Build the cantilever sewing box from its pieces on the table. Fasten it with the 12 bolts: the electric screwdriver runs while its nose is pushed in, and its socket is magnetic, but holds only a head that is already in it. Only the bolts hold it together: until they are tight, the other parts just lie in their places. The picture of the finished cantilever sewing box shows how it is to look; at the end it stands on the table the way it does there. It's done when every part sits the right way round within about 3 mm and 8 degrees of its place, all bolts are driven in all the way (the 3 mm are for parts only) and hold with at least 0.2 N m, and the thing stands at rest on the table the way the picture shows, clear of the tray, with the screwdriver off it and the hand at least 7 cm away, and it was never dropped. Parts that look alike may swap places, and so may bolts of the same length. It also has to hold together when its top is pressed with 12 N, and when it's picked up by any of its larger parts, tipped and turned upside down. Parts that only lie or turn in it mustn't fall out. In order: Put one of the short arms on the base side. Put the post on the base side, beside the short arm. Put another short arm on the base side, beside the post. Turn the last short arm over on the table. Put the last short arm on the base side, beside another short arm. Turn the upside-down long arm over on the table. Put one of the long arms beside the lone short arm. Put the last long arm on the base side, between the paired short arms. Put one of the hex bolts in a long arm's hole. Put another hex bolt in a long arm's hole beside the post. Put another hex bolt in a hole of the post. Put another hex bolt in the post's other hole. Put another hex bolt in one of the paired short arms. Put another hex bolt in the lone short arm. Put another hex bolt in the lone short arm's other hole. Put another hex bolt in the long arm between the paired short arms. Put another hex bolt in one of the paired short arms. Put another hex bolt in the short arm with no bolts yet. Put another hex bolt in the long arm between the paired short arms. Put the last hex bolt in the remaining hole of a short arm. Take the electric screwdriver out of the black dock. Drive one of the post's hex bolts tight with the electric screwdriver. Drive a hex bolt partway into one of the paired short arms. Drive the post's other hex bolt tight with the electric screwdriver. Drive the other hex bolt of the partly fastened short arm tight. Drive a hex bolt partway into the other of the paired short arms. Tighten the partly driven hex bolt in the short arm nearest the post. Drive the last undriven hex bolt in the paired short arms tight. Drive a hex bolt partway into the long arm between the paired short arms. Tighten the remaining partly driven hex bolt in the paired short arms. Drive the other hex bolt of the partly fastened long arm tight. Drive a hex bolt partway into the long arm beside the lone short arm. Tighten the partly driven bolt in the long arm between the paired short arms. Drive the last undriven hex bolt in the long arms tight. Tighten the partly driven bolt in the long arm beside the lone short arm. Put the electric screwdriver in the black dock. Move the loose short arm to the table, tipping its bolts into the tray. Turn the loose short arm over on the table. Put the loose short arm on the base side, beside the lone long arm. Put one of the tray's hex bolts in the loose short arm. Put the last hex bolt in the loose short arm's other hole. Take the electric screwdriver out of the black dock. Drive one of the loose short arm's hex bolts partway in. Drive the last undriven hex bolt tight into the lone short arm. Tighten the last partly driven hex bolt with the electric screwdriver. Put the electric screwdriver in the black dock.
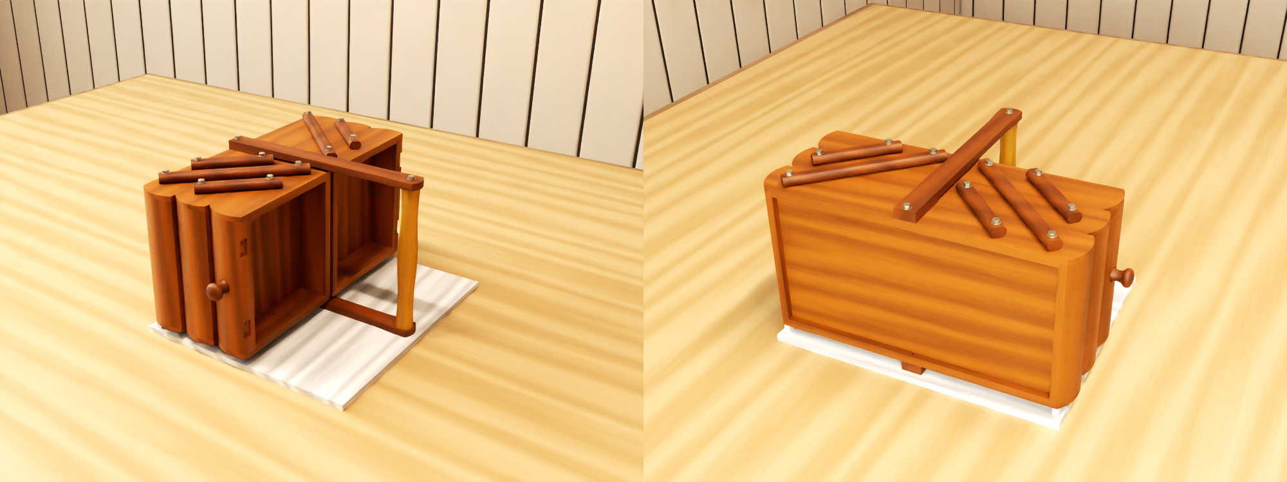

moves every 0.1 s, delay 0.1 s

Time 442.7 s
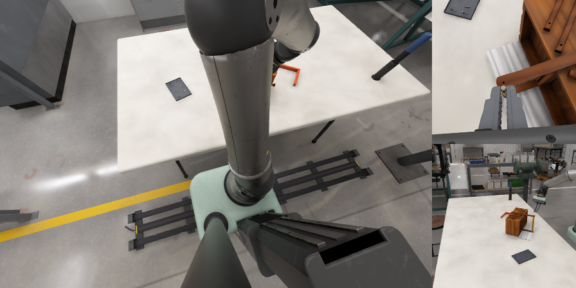C566 R533608379454583533558500582006e505520301

R500501500
hold
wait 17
R499500501
R496501502
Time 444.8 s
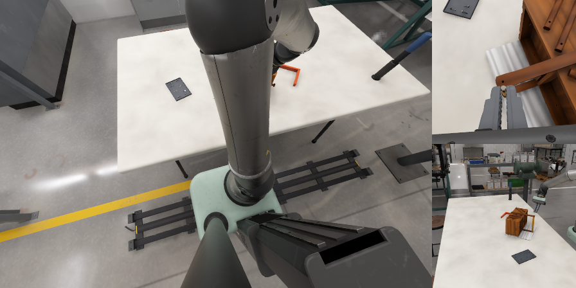C566 R533608380454583533558500582006e505520301

R495502504e495503503
R495503504
R495503503
R496502502
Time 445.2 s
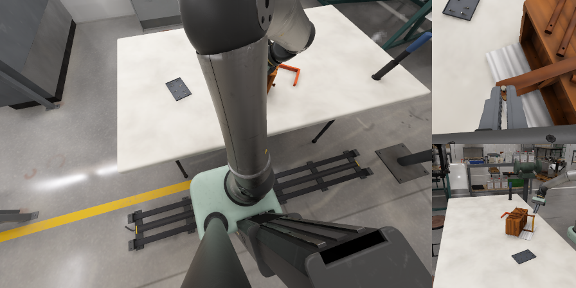C566 R531609381454583533558500582006e503521302

R497502502
R498502502
R499502501
hold
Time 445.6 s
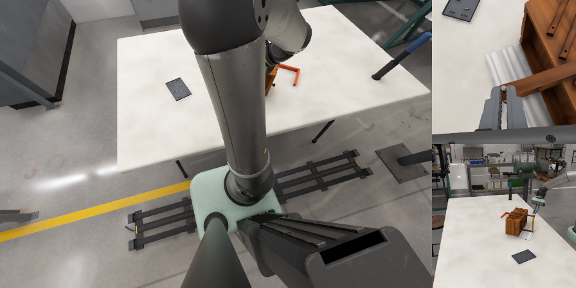C566 R530610382454583533558500582006e502521303

R500501500
hold
R500501500
hold
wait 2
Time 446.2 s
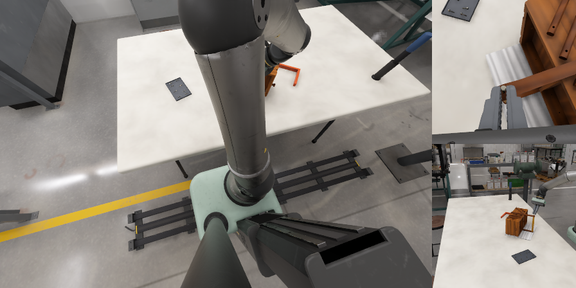C566 R530611382454583533558500582006e502521303

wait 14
R500501499
hold
R500500499
hold
hold
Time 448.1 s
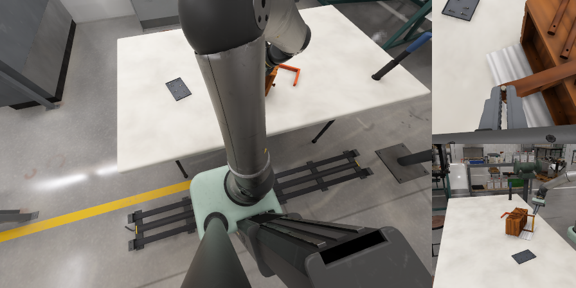C566 R530611381454583533558500582006e503521303

hold
hold
hold
hold
hold
hold
hold
hold
hold
hold
hold
hold
hold
hold
hold
R500500501
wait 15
R500501500
R500503500
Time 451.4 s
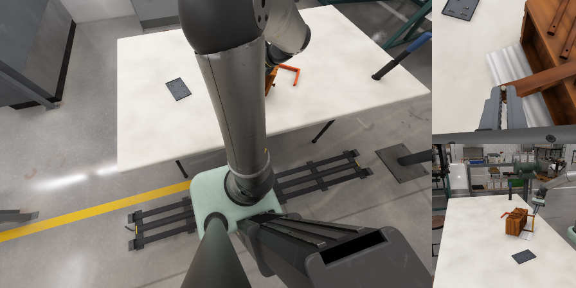C566 R530611382454583533558500582006e503521303

R500504500e500505500
R500504500
R499502500
hold
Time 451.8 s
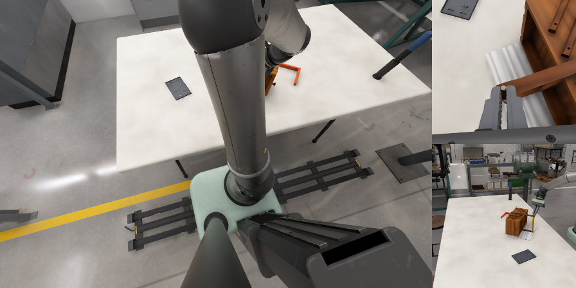C566 R529611382454583533558500582006e502521303

hold
hold
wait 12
R500500500500500500515
R500500500500500500507
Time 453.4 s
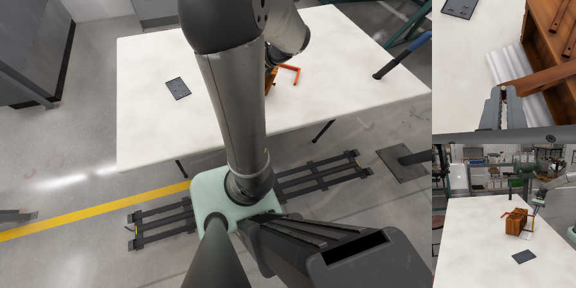C566 R529611382454583533558500582020e502521303

hold
hold
hold
hold
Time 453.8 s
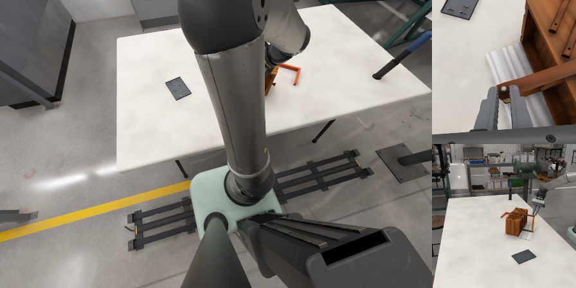C566 R529611382454583533558500582013e502521303

hold
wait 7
R500498500
R500496500
R500495500e500495501
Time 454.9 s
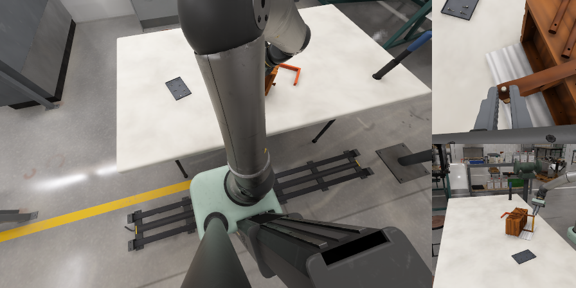C566 R529610382454583533558500582013e503521302

hold
hold
hold
hold
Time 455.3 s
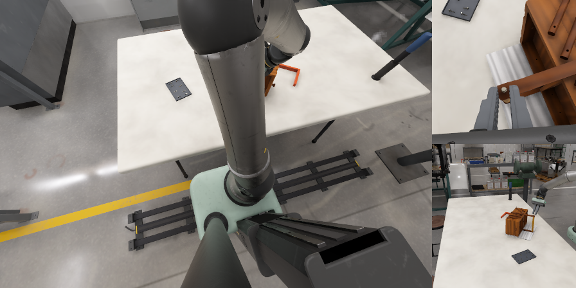C566 R529611382454583533558500582013e502521303

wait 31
R500498500
R500491499
R498485500500499500500
R491486503498496497500
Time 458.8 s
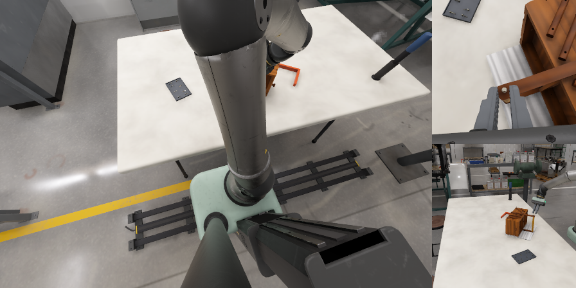C566 R529606382454583532557500582013e503520301

R482490508496493493500
R470497512494489489500
R464503514492486486497e465518512
R460508515492484484507
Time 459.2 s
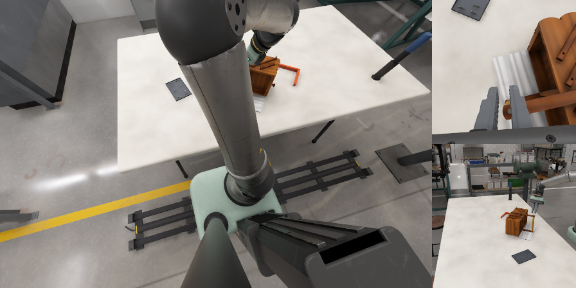C566 R518605386463591518544500590010e492525303

R460510516493484484500
R460512516495484484500
R459514517496484483500e464529511
R459514517496483482500
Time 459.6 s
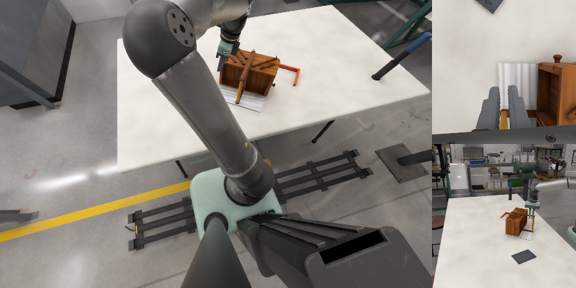C566 R500610393486599503520500598010e476536308

R460515518497484482500
R461515518499484483500
R461515519500484483500
R462516520501484483500
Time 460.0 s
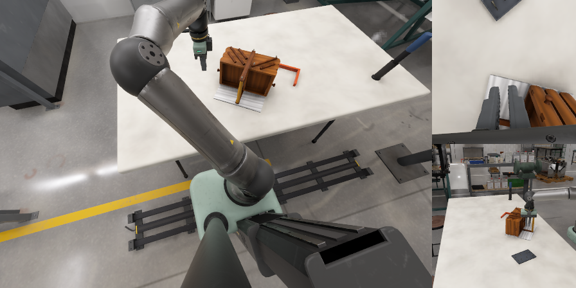C566 R482617401513599500495501600010e463550312

R463517519503485483500
R463518519504485483500e475538502
R462520519504485484500
R462522520505485484500
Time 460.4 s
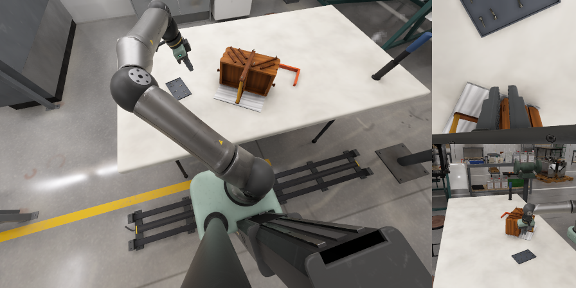C566 R465625410537592510472500596010e453566313

R464522520506485485500
R465522519506486486500
R469522517506488488500
R475524515506490491500
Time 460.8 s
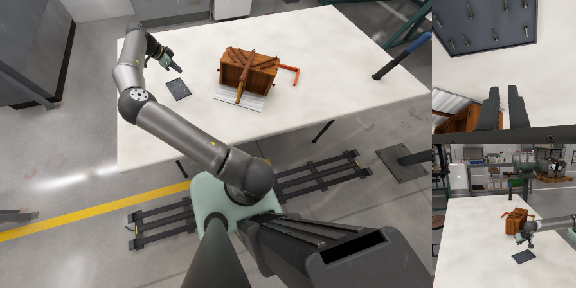C566 R450635418552581527453501588010e447583315

R480524512505491493500
R486522508503494495500
R491520505502497497500
R497517503
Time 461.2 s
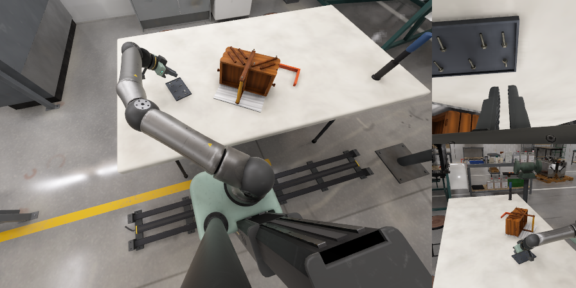C566 R443645421556575536445500584010e445593317

R499513501500499500500e498510499
hold
hold
hold
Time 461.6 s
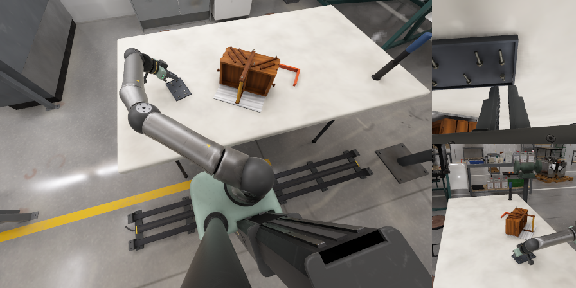C566 R443648422555575537445500583010e445596317

hold
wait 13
R500502500500498500500
R500503500501495500500
R500503500501495500500
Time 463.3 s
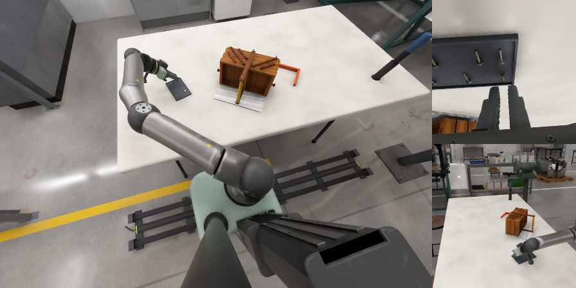C566 R443649422554575538443500582010e444595315

R500504500500495500500
R500504500500496500500
R500503499500497500500
R500504500500498500500
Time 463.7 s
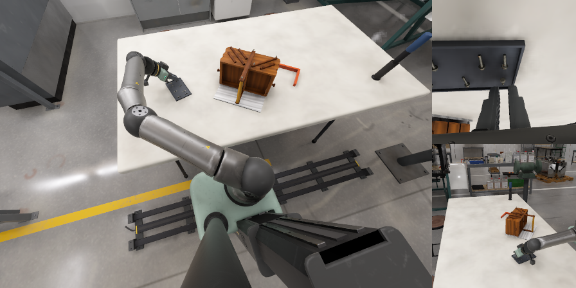C566 R443650422552575542437500578010e443594312

R499503500
R499502499
R500502499
hold
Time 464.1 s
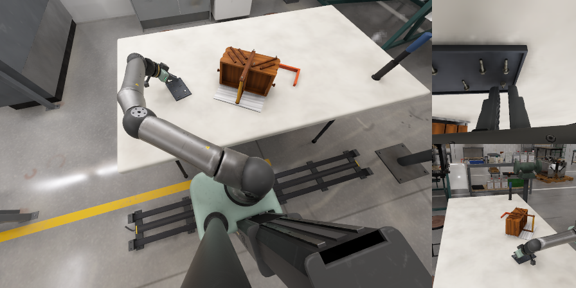C566 R443651422551575543436500577010e443595312

R501500499
R502500498
hold
R500500499
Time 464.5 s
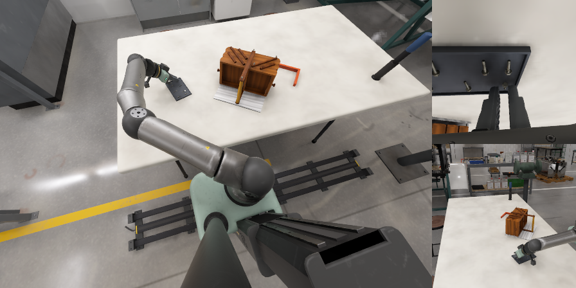C566 R444651421551575543436500577010e442594311

R501501499
hold
R501502500
R500502500
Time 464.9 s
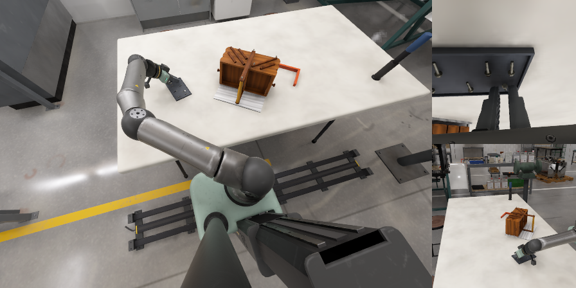C566 R444652421551575543436500577010e442594311

hold
R500501501
R500501501
R500501500
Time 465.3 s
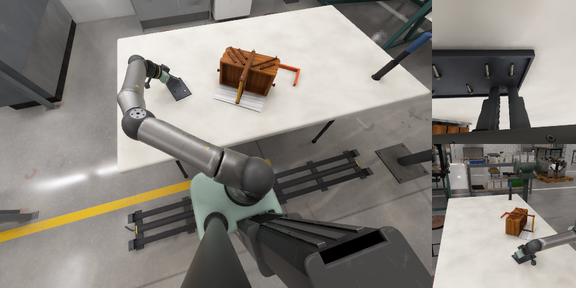C566 R444652421551575543436500577010e442595311

hold
R500501500
R499502500
hold
R500500500
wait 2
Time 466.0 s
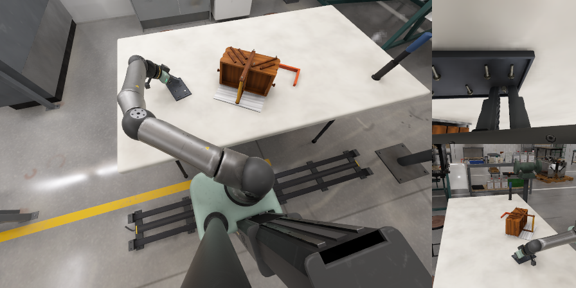C566 R444653421551575543436500577010e442595311

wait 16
R499500500500500500490
hold
hold
hold
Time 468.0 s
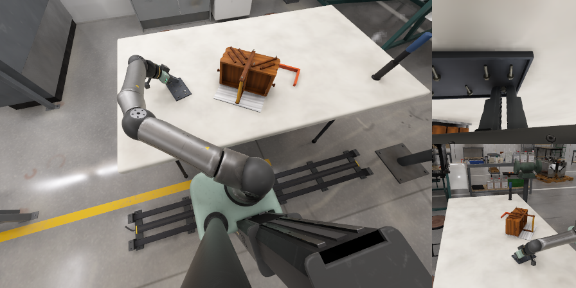C566 R444653421551575543436500577006e442595311

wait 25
R500499500
R500496500
R500492499
R501491499
R501492500
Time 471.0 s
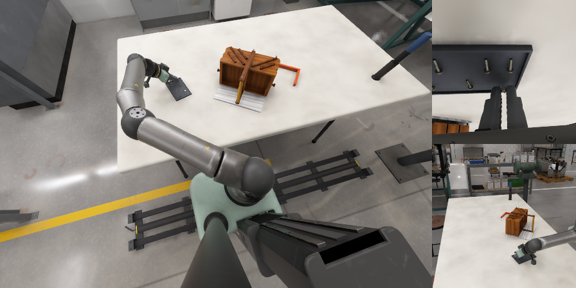C566 R444649421551575543436500577006e442593310

hold
hold
hold
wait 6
Re502492502
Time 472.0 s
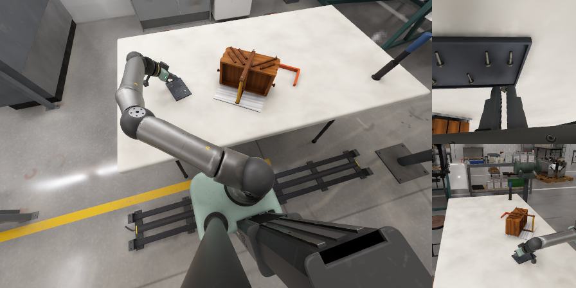C566 R444649421551575543436500577006e442593311

Re506481505
Re509476508
Re511476509
Re512477510
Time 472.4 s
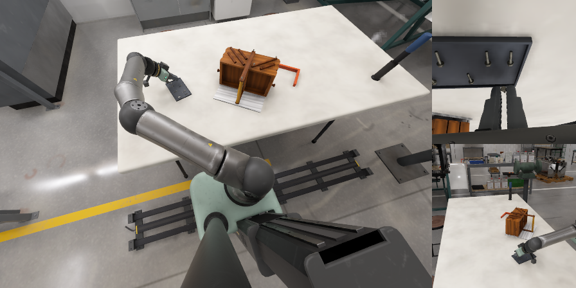C566 R444649421551574543436500577006e446584314

Re513479511
Re514481512
Re515482513
Re515483514
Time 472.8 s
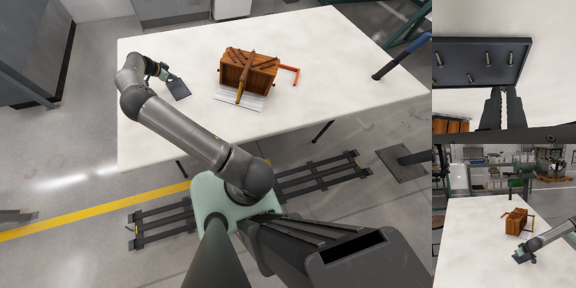C566 R444649421551574543436500577006e452575319

Re516485514
Re517487515
R500500499499500500500e517489516
Re518490516
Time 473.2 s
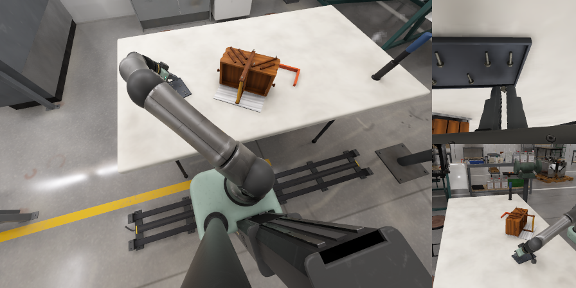C566 R444649421551575542436500577006e459569326

Re517492516
hold
hold
R500500500
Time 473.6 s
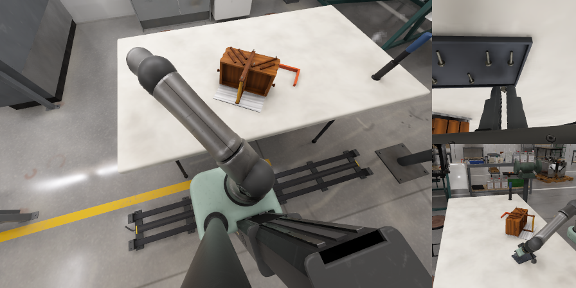C566 R444649420551575542436500577006e463567330

hold
hold
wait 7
R500497500
R500490500
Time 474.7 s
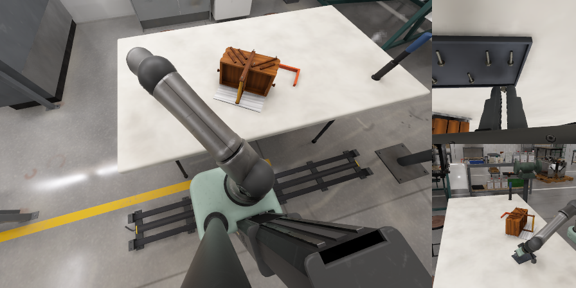C566 R444648421551575542436500577006e463567330

R503482499500500501500
R506475499498500502500
R512469500496501504500e520476502
R518465501494502507500
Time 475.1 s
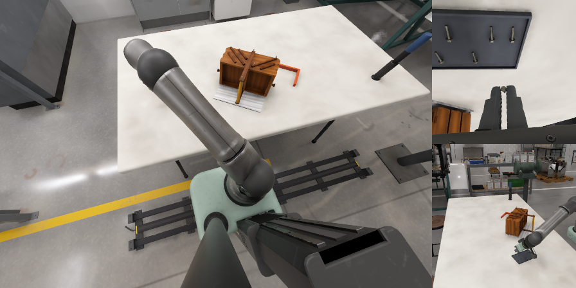C566 R447638420549578540436500577006e468559329

R525464499492503510500
R528466496491503511500
R531470494490504512500
R534473495489504513500
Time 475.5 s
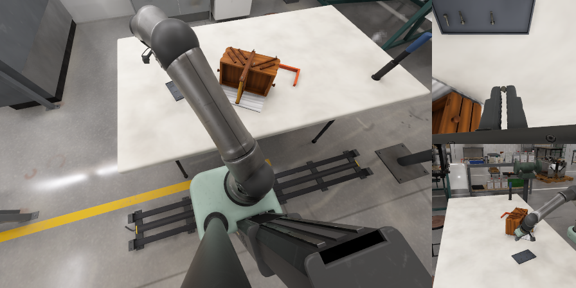C566 R459623419537589527440500580006e483545330

R538476496489504514500
R540478496488504515500
R539479497488504516500
R538481498489504516500
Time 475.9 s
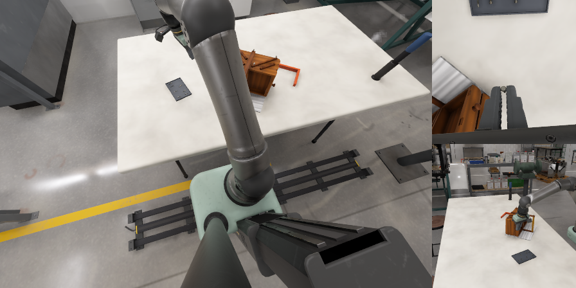C566 R478612417514599507445502584006e501537331

R538482497489504516500
R539482497489504517500
R540484498489504517500
R540487497489504517500
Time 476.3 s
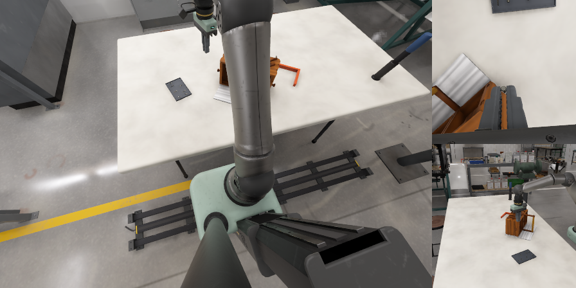C566 R493605417492599493449502586006e516534333

R539491497489504518500
R541491498489505519500
R540493498490504518500
R539497498491504517500
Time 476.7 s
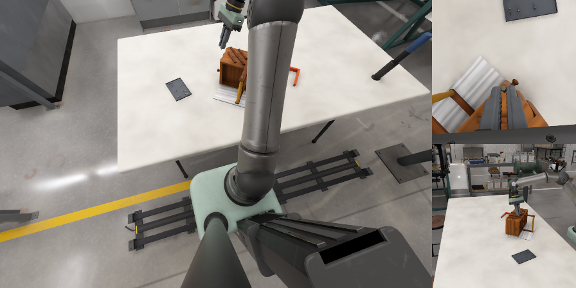C566 R513601415461589478455503589006e531537338

R535500498492503516500
R530504499493503514500
R523509499494502510500
R516514499496501507500
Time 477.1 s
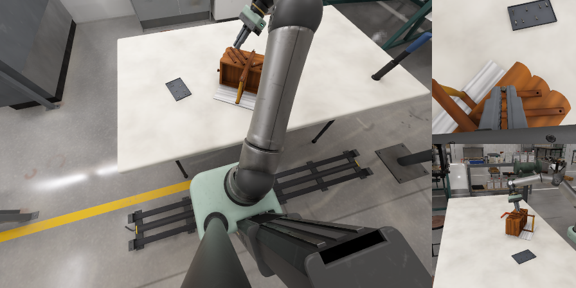C566 R524602415445579472458503591006e543543343

R509516500498501504500
R504514500
R501509500
hold
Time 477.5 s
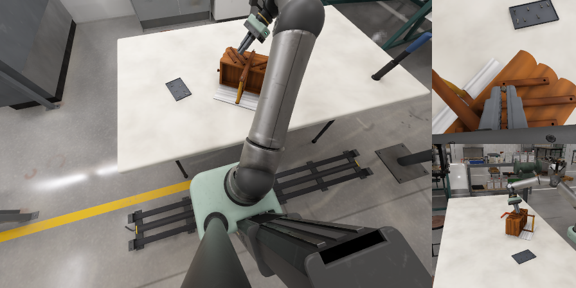C566 R527608415442576471458503591006e545546345

R500501500
hold
hold
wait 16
R498501499
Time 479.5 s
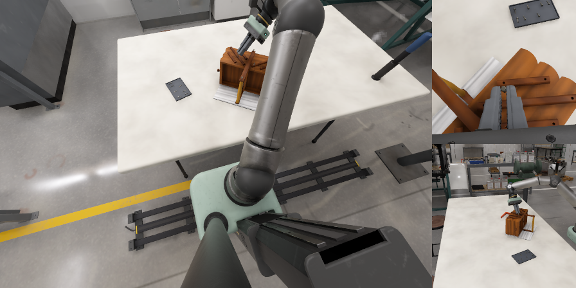C566 R526608415442576471458503591006e545546344

R495502498
R493502497
R494502497
R496502498500500501500
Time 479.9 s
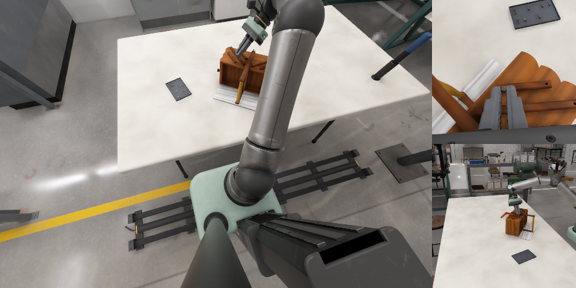C566 R524609414442576471458503591006e544545344

R497503499
R498503499
R498502499
R499501499
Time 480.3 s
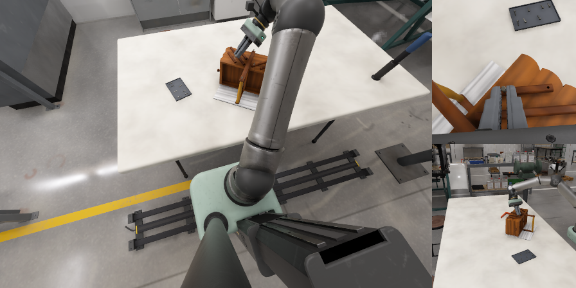C566 R523610413442576471458503591006e544544343

R499501499
hold
R500501500
hold
